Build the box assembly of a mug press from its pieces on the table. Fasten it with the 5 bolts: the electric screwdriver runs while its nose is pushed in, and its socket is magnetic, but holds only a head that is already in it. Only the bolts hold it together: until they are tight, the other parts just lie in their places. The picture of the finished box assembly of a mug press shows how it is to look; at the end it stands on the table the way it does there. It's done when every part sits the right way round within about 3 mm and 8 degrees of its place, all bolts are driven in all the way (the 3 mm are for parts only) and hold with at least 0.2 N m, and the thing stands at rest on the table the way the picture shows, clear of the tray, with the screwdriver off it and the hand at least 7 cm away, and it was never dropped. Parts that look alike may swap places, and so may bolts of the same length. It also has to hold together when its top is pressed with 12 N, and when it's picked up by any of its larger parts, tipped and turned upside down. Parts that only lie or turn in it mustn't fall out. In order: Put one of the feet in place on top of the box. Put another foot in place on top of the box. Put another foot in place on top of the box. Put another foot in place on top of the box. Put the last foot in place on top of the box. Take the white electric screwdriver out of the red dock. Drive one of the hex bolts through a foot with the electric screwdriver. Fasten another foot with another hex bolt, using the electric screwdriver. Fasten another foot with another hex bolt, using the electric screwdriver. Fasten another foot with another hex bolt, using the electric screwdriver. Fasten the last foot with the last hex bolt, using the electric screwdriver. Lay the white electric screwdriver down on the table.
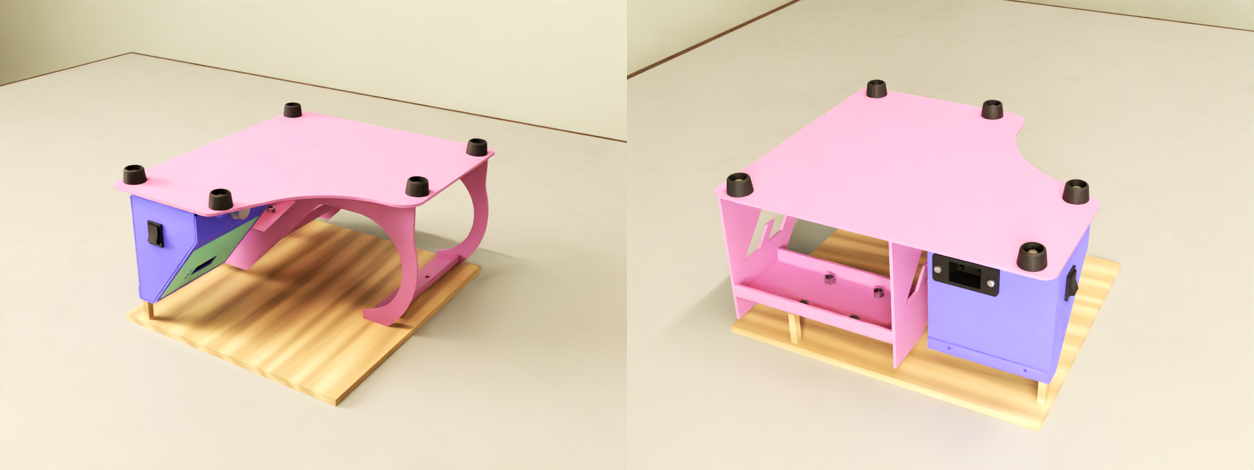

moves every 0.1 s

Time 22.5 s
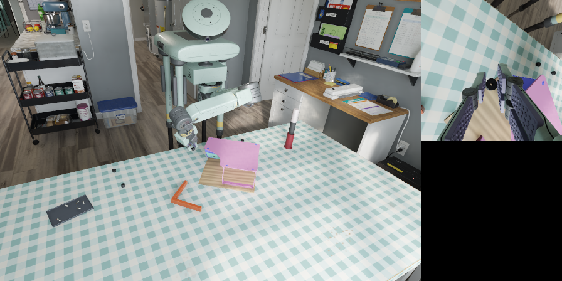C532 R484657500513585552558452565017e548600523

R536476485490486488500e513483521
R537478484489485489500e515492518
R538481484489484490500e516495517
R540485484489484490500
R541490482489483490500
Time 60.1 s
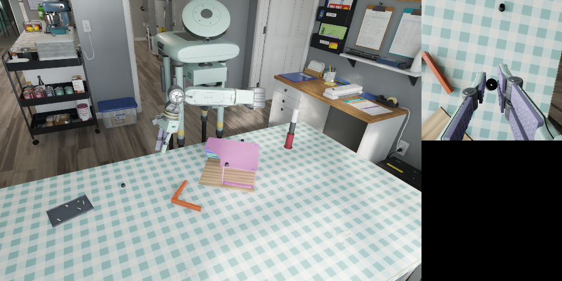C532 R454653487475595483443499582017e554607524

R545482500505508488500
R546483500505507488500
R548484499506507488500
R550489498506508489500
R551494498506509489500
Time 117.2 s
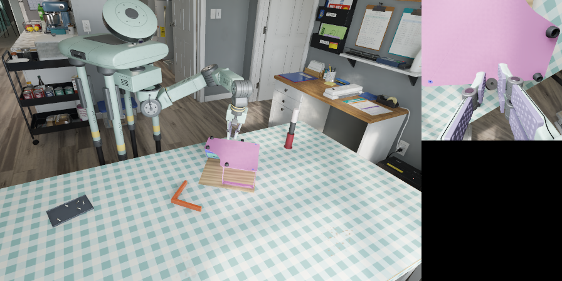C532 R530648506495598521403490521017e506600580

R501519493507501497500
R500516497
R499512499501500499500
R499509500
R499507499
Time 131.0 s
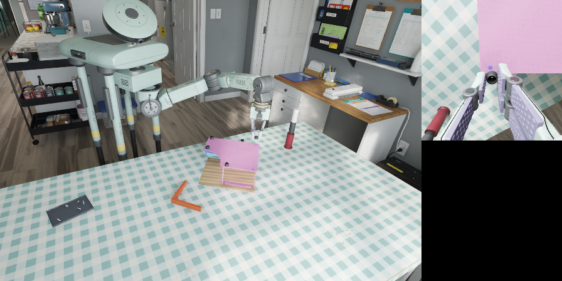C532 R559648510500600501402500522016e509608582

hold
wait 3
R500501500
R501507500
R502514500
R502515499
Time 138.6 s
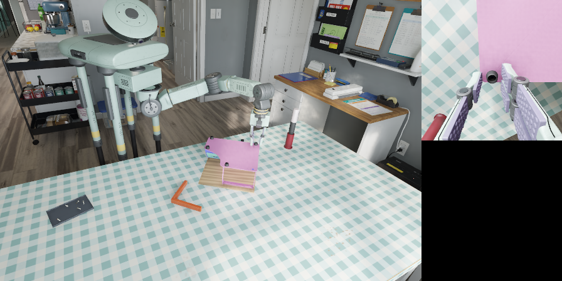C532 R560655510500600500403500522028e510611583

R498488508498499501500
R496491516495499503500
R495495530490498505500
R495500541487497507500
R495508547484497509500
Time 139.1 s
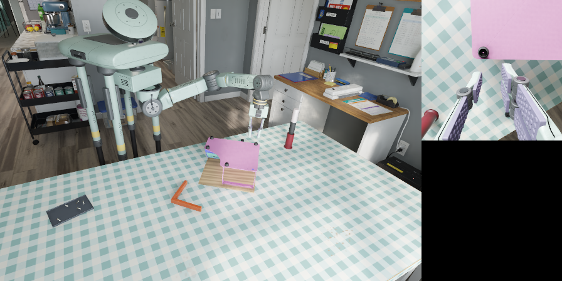C532 R558651522494599487402496519028e507613597

R494517548483497510500
R493525547483497510500
R491530545484498510500
R491533544484498510500
R493532542484498510500
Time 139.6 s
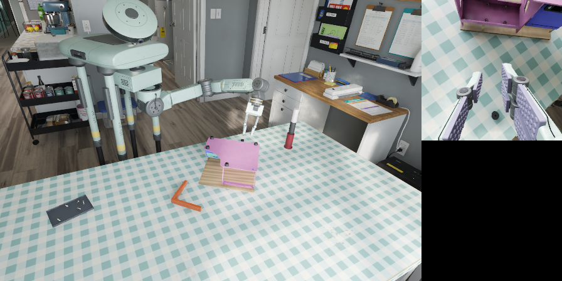C532 R555664547477588458403483518028e497634622

R495529539485498509500
R495527535487499508500
R495523530489499508500
R496519523491499506500
R499514517494499504500
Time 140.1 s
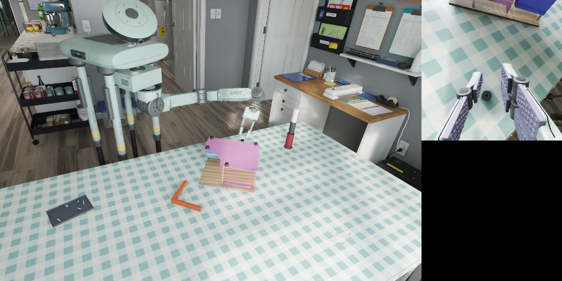C532 R553677563467572439406473520028e490651631

R500509511496500503500
R500505506
hold
hold
hold
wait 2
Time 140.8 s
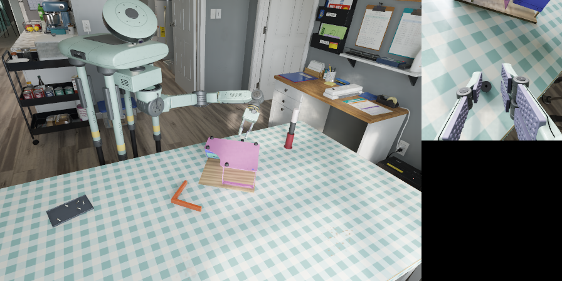C532 R553680567464568436407471521028e489653631

hold
R501503500
R502510499
R502513498
R501511498
R501507499
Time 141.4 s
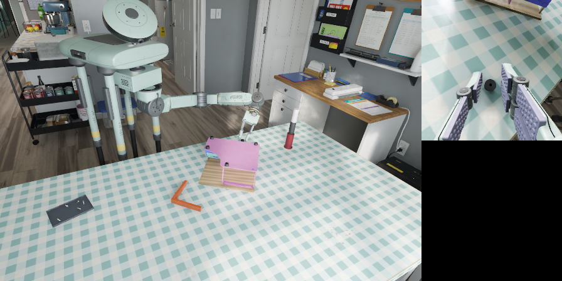C532 R554685567464568436407471521028e489655630

hold
hold
R500500500500500500483
hold
hold
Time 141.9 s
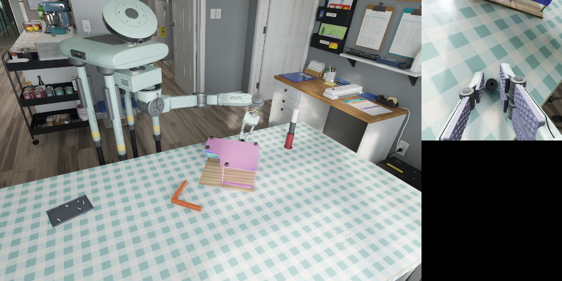C532 R554686567464568436407471521019e489655630

hold
hold
hold
R500500499500500500490
hold
R500500500
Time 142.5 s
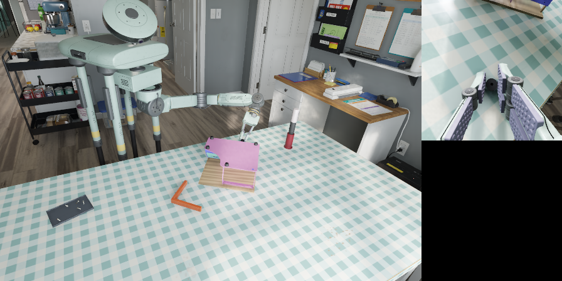C532 R554686567464568436407471521017e490655630

hold
hold
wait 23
R500498500
R500493500
R500487498
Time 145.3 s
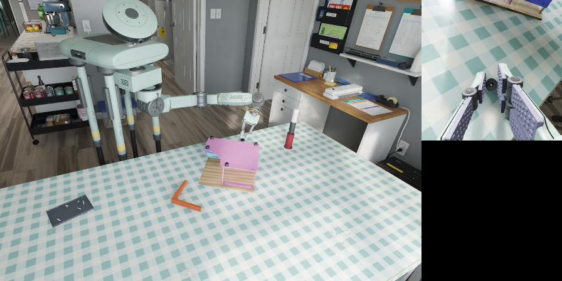C532 R554684567464568436407471521017e490655630

R498483494503501498500e501486502
R495480487506501497500
R492476478510502495500
R490472469513504493500
R487470464515505491500
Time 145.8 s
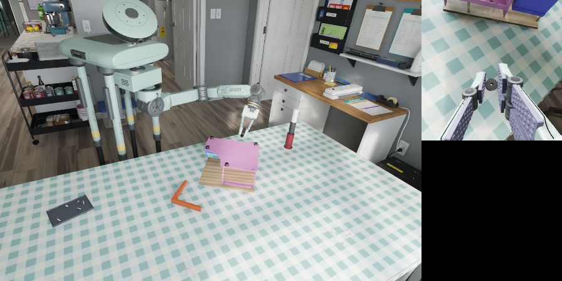C532 R551673558468579447405476521017e491644630

R486468461516504491500
R487468462516504492500
R488467463516505492500
R487466463516505492500
R487466462516505492500
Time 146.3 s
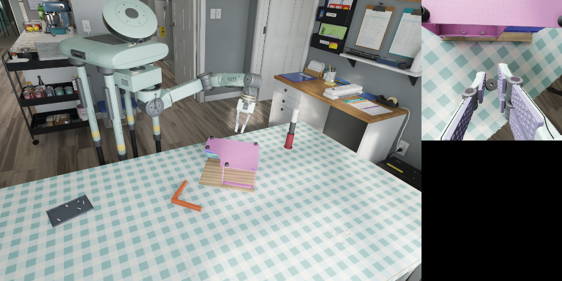C532 R542653535482596479404487524017e499621618

R488470460517506493500
R488477458517506493500
R486489457517506493500
R485499459516506494500
R486506462515505495500
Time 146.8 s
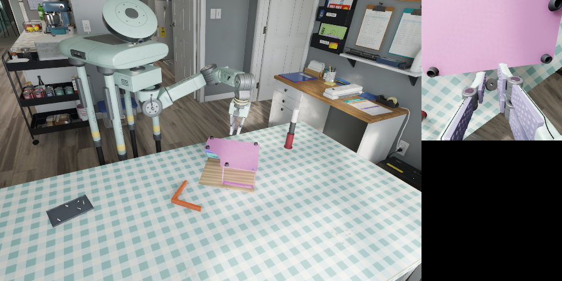C532 R534646513494599511405491531017e505603592

R490510468513505495500
R493515479510504496500
R496517489506502498500
R498516495503501499500
R499513498
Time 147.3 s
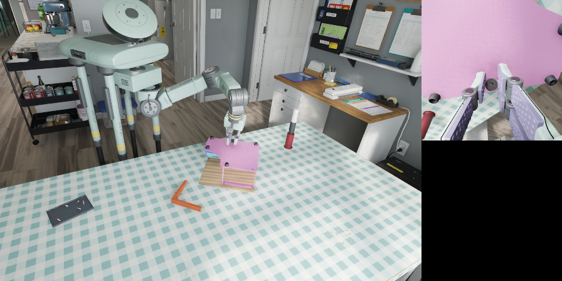C532 R531653505501597525407492535017e507602577

R499510499501501500500
R500508499
R500505499500500500500
hold
hold
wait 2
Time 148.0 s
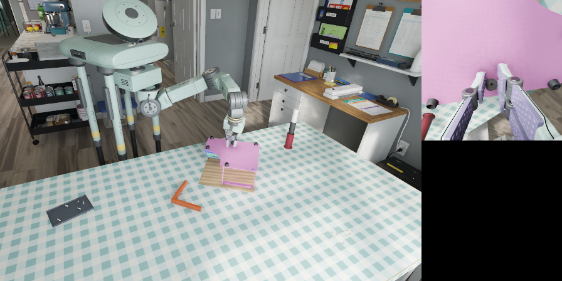C532 R530656505501596526407491535017e508603576

R500502500500500500515
R500502500500500500513
hold
hold
R501501500498500501500
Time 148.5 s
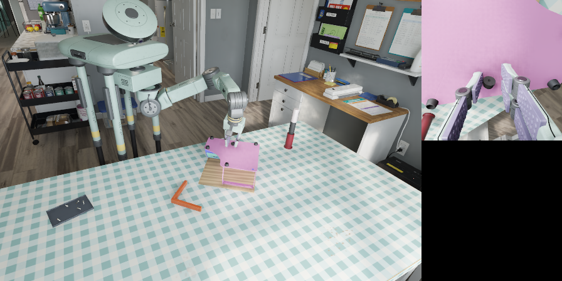C532 R530656505501596526407491535029e508603576

R501499500495501504500
R501496501490503509500
R501495503482506516500
R502496505476507520500
R504497506472508522500
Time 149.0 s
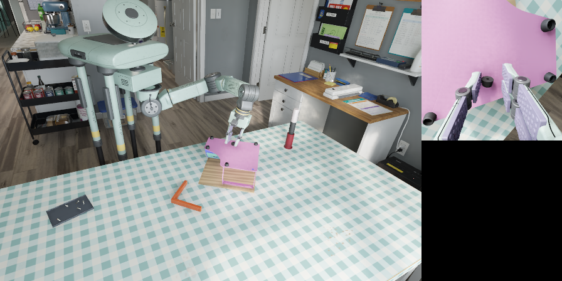C532 R531654506476597499414480548030e509612586

R504498505471508520500
R503499504473506518500
R502499503477505515500
R501500501484504510500
R500500501490502506500
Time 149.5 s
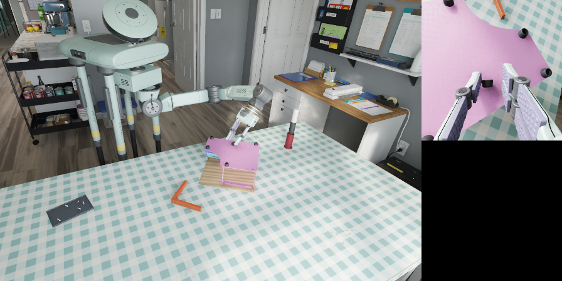C532 R532653508449579467426479564030e511632596

R500501501495501503500
R500500500499500501500
hold
hold
hold
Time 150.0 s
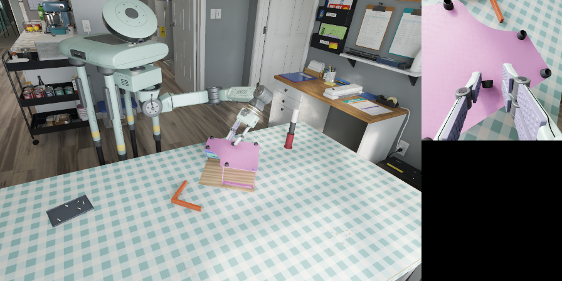C532 R532653508447578465427479565030e511634596

hold
hold
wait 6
R501500500500499500500
R503500500500495500500e498497506
R504500500500493500500
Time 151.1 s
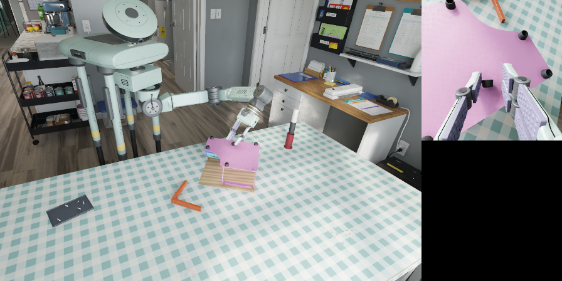C532 R533653508449578463425479562030e510633597

R503501501500493500500
R502504500500495500500
R502505500
R501504500
hold
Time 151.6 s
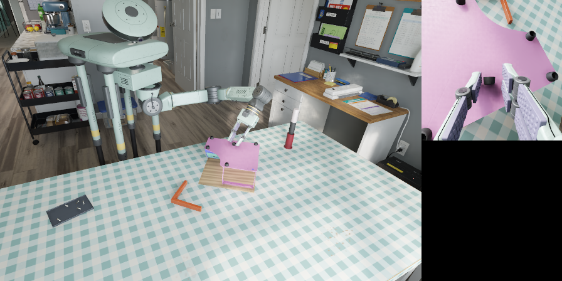C532 R534655508451578460420479557030e510634600

R500501500
R500501500500500500481
hold
hold
hold
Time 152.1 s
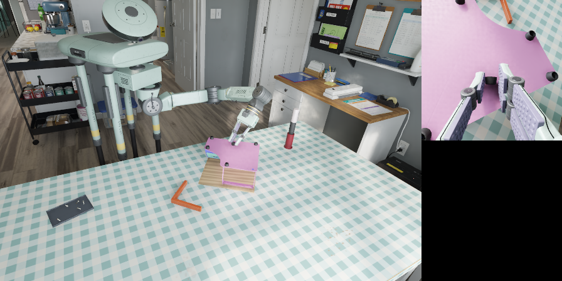C532 R534655508451577460421479557017e510634600

hold
hold
R500501499500500500493
hold
hold
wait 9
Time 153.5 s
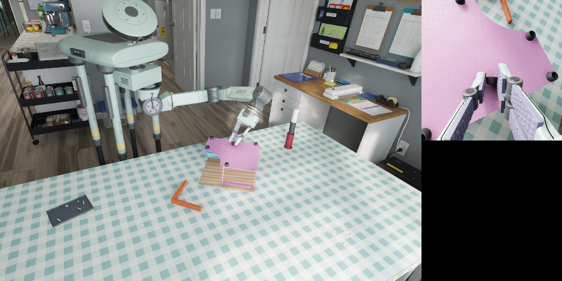C532 R534655508451577460421479557017e510634600

R500498499502500497500
R500495498506501494500
R498495497514502488500
R497497497521503482500
R496499497525505478500
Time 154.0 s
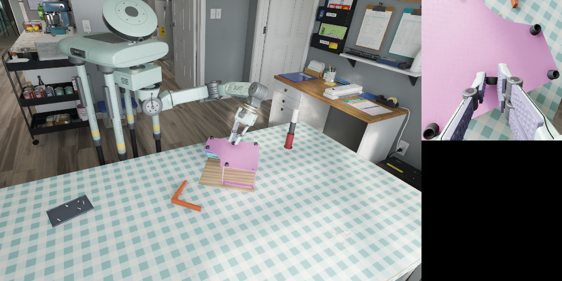C532 R533653507465591477419483556016e510623595

R496500497526505478500
R497500496527505478500
R497500497526505479500
R497501497522504483500
R498502498516503487500
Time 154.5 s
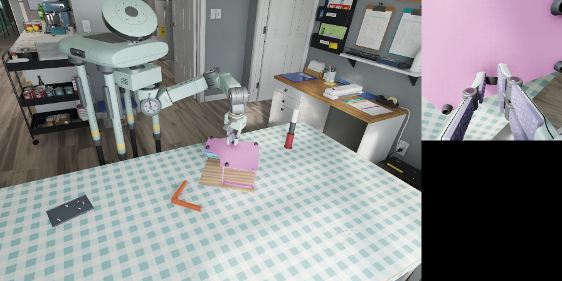C532 R531654505504597523419490557016e508603579

R499504498510502492500
R499506499505501496500
hold
R500502500
hold
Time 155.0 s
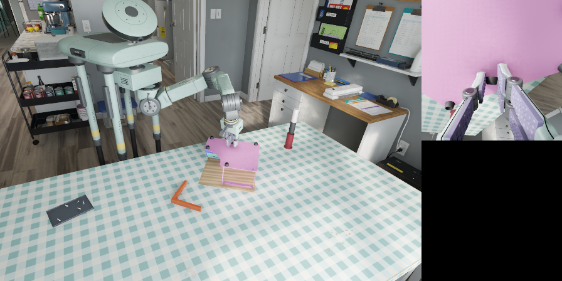C532 R531655505513594532419492558016e508601574

hold
hold
R500502500500500501515
R500502500500500501513
hold
hold
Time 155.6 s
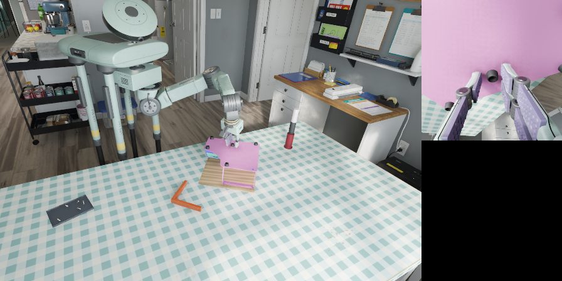C532 R531655505513594532419491558029e508601574

R500500500499500500500
R500498501496500501500
R500496502491500503500
R501497503484499505500
R502500502480499507500
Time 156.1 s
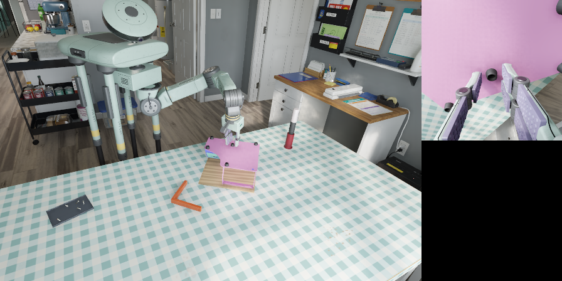C532 R531654505509597523419494558030e508603581

R502501502482499506500
R501500501488499504500
R500499500494500502500
R500500500498500501500
hold
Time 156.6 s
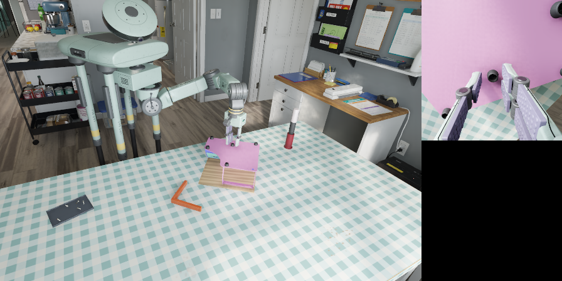C532 R532654506501600500419500558030e508609591

hold
hold
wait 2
R500503501
R500507501500500500482
R500506501
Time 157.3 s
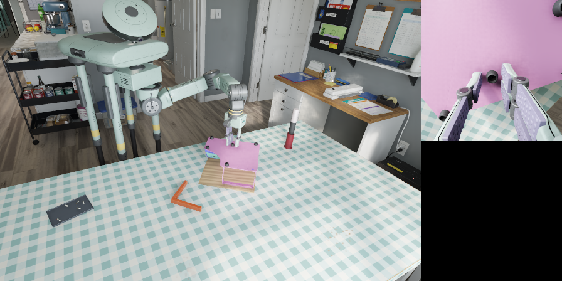C532 R532656506500600501418500558024e508610592

hold
hold
hold
hold
R500500500500500500493
hold
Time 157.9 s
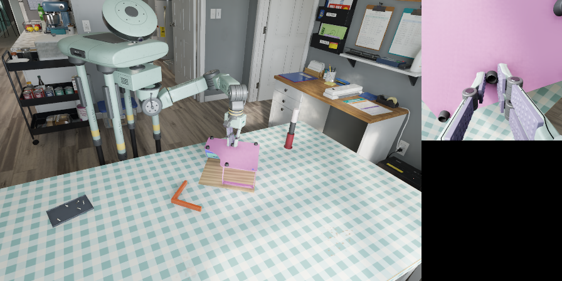C532 R532656506500600500418500558017e508610592

hold
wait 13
R500496500
R500490499
R502487494500498500500
R506488486500495500500
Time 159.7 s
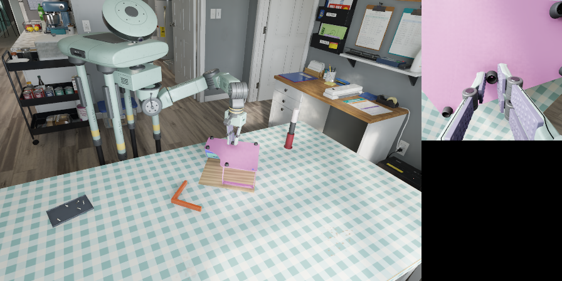C532 R532653505500600500418500557017e508608591

R511490473500491500500
R516493461500487500500
R519494452500484500500
R519495450500483499500
R519495451500483498500
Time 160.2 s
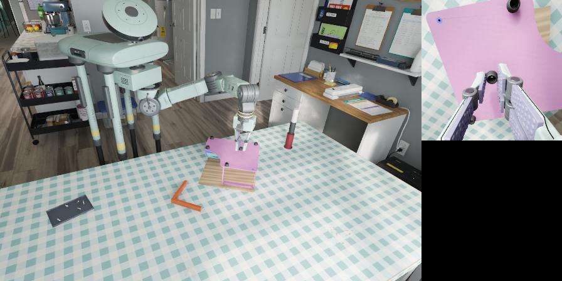C532 R540649484499600501406499535017e510606567

R519496454499484498500
R518498460499486499500
R516500467500489499500
R512502475500492499500
R509502484500494498500
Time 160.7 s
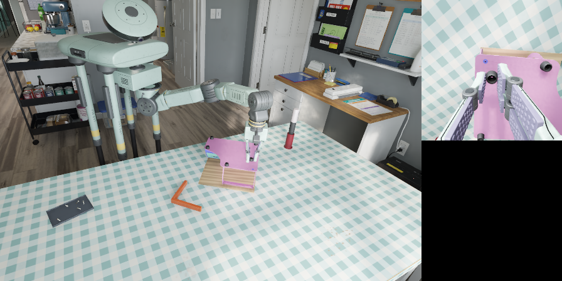C532 R547648464499600501401499513017e505607540

R505501491
R502500496499499499500
hold
hold
hold
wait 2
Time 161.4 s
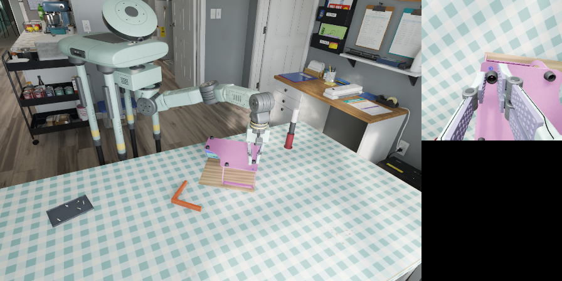C532 R548648462501600500400500510017e504608538

R500504501
R501511501
R502516500
R502516500
R501513500
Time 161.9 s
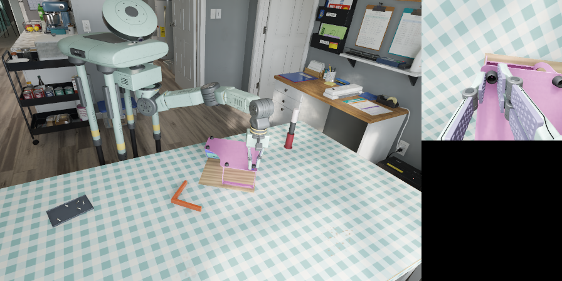C532 R549654462500600500400500510017e506610539

R501509500
R500506499500500500514
R500503499500500500511
hold
hold
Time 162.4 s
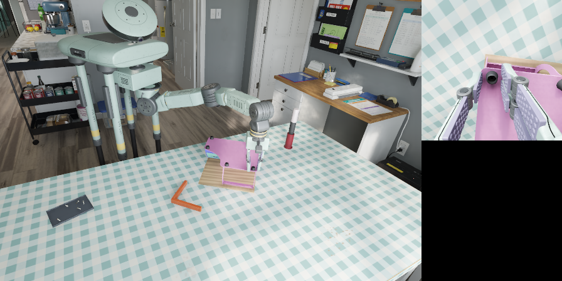C532 R549656462501600500400501510028e506611539

hold
hold
R500500500
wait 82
R500499500
R500493500
R501488503500499500540
R504484509499497498540
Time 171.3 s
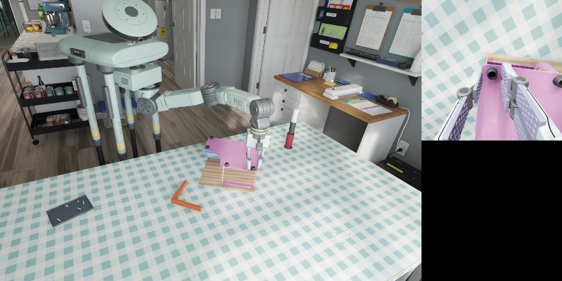C532 R550653462501600500400501508030e506610539

R508482518497495495540
R513480528494492492540
R517479536492490491533
R518478539491488490500
R518478540490488490500e500494557
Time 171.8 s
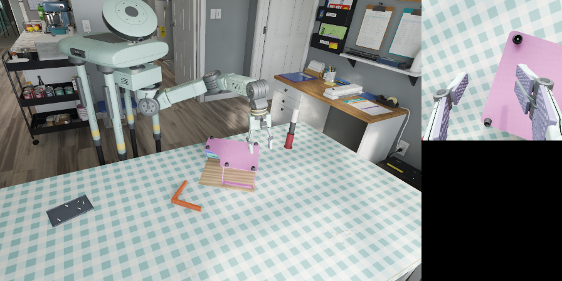C532 R558642479518598488402517490074e508603562

R519476542489488490500e498500556
R520475543489488490500
R520476544489488490500
R519477544488488491500
R518479543487489492500
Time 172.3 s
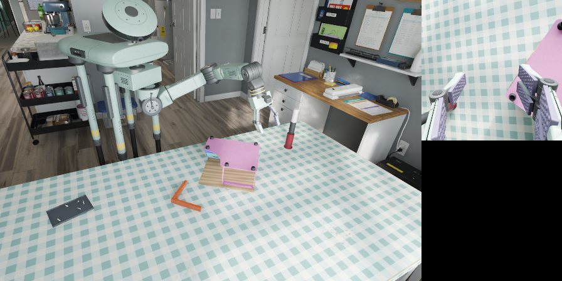C532 R569629502539588473411528463076e505602591

R518479543487489491500
R518479542487490491500
R519478540486490492500e485513538
R519480542485491492500
R520484544485491492500
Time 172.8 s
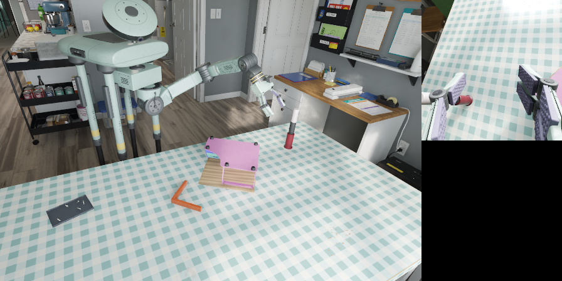C532 R580618525557572460425527440076e497607614

R523490546485492492500
R524497545486494492500
R525501547486494491500
R524502547486495491500
R523507545486496491500
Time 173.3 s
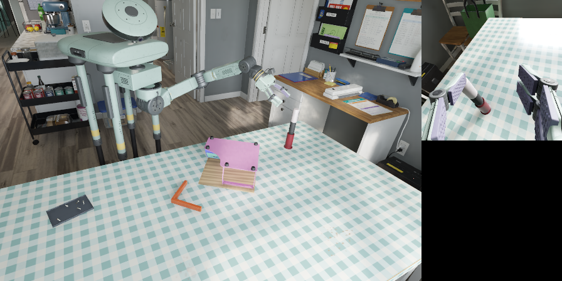C532 R594616549571550451435518426076e489623631

R520516540485496490500
R513533529485497489500
R505546516486498489500
R501554509487498490500
R500555506488498490500
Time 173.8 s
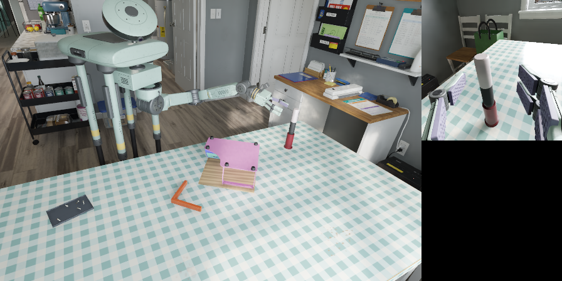C532 R599638561580522444442508419076e480654639

R501551503488499491500
R502546502489500492500
R502536504492500493500
R502529504493499495500
R502519503495500497500
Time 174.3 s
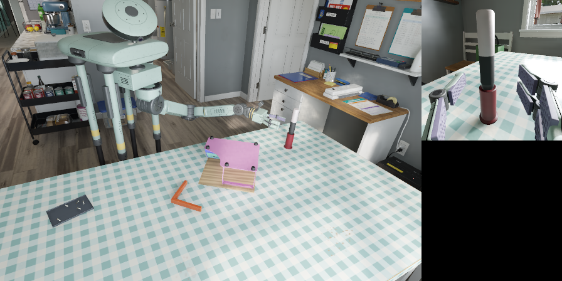C532 R600658562582502443443501418076e471679634

R501514501497500498500e496506500
hold
hold
hold
hold
hold
